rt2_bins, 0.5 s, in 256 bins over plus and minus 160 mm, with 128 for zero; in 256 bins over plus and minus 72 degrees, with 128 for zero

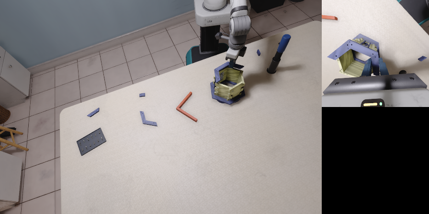R 639 20 152, -1 0 -100, -87 49 1, 20. Base. Camera 1335 -187 937, -51 -16 -85, -3 98 -17

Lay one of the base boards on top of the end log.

0 128 127 124 128 128 127 223 128 128 128
